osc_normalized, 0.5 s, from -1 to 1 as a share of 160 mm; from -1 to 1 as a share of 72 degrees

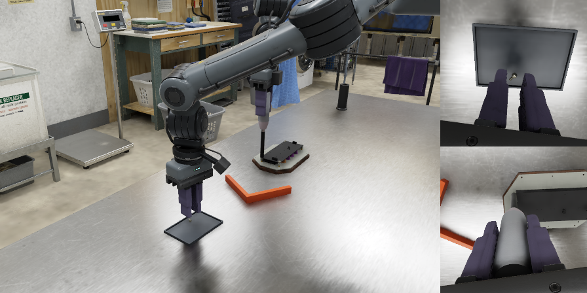R 379 53 179, 0 -1 -100, -32 -95 1, 31. L 522 383 40, -1 1 -100, 62 79 0, 18. Base. Camera 349 1130 513, 13 -91 -39, -99 -14 0

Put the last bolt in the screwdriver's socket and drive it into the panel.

[0.000, 0.000, 0.000, 0.000, 0.000, 0.000, 1.00, -0.010, 0.009, -0.133, 0.000, 0.000, 0.000, 0.63, 0.000, 0.000, 0.000]
